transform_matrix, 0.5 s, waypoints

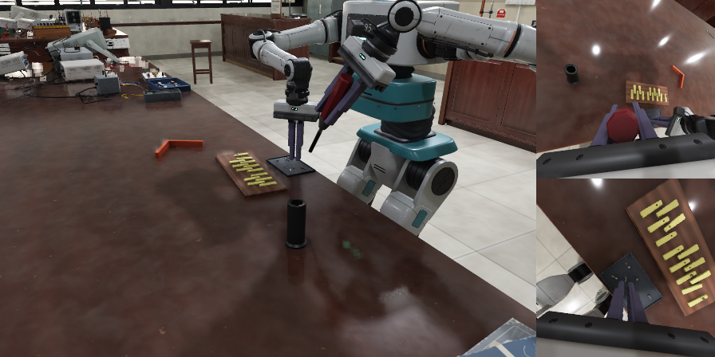R 381 7 40, 0 -1 -100, 71 -71 1, 8. L 446 258 240, 38 -42 -83, 7 -88 48, 33. Base. Camera 973 1037 489, -40 -82 -40, -90 44 0
right matrix: 0.705 0.709 -0.001 0.381 0.709 -0.705 -0.010 0.007 -0.008 0.007 -1.000 0.040; gripper: 0.008
left matrix: 0.923 0.071 0.378 0.446 0.238 -0.877 -0.418 0.258 0.301 0.476 -0.826 0.240; gripper: 0.033
base: 0.000 0.000 0.000

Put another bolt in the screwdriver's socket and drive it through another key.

right matrix: 0.702 0.712 -0.001 0.380 0.712 -0.702 -0.007 0.008 -0.006 0.005 -1.000 0.036; gripper: 0.009
left matrix: 0.923 0.073 0.378 0.445 0.240 -0.877 -0.416 0.261 0.301 0.475 -0.827 0.242; gripper: 0.000
